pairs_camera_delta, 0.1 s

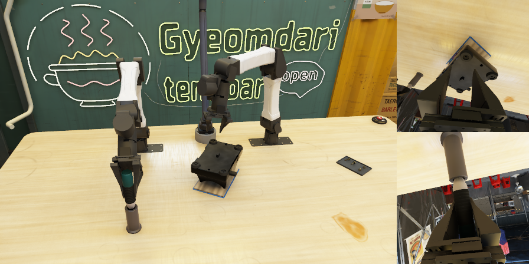R -205 184 932, 10 90 -42, 99 -6 10, 32. L 61 -10 1227, -12 96 27, 99 9 11, 48. Camera 761, 1 -87 -49

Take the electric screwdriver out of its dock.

R: position x=-1 y=-28 z=-8 rotation rx=-3.6 ry=+0.2 rz=-0.3 grip=-10 | L: position x=+0 y=+0 z=+0 rotation rx=+0.0 ry=+0.0 rz=-0.1
